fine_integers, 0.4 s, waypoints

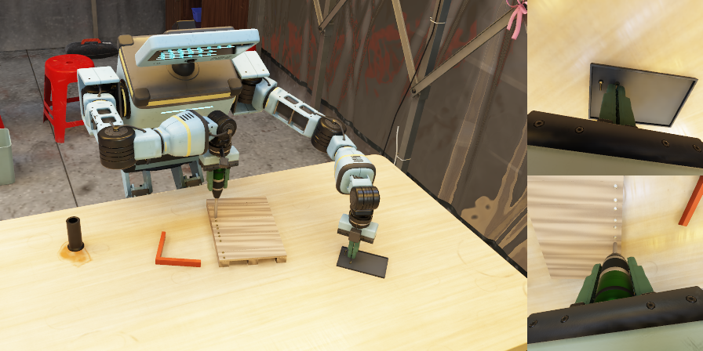R 365 35 157, 0 -1 -100, 0 -100 1, 38. L 650 376 16, 0 0 -100, 73 69 0, 2. Base. Camera 1734 -542 1150, -74 40 -54, 42 90 9
36479,3462,15735,31362,11,15,3767,64975,37577,1600,12431,28800,-24,184,0,0,0

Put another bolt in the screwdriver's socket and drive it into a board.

36475,3456,15301,31397,1,-8,29,64257,34550,3982,8645,30180,-33,0,6,2,0
